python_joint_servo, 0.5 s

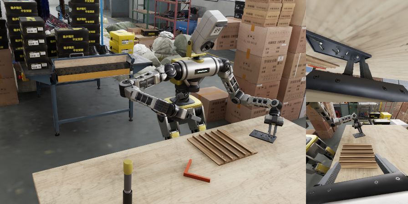R joints 36 80 -36 97 143 -78 85, 390 -282 242, 2 89 -46, 98 8 20, 100. L joints 5 32 12 91 66 -80 121, 461 332 20, 43 -51 -74, 77 64 0, 17. Torso joints 386. Base. Camera 1439 -1162 897, -78 48 -39, 50 86 5
right.servo_j([0.622, 1.388, -0.633, 1.689, 2.504, -1.356, 1.476])
right.gripper.move(0.100)
left.servo_j([0.086, 0.552, 0.206, 1.591, 1.155, -1.391, 2.112])
left.gripper.move(0.017)
torso.move(0.386)
base.move(0.000, 0.000, 0.000)

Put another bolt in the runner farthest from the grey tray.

right.servo_j([0.623, 1.386, -0.633, 1.689, 2.503, -1.356, 1.477])
left.servo_j([0.086, 0.550, 0.205, 1.584, 1.155, -1.387, 2.103])
left.gripper.move(0.000)
